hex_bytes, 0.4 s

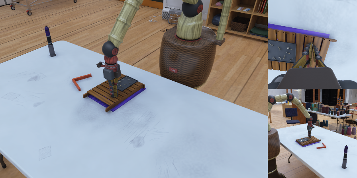R -116 773 1046, 0 100 0, -48 0 -88, 3. Base. Camera 828, 0 58 82, 100 0 0

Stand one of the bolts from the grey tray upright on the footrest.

7FE8068067F97E97FFDE0800800800
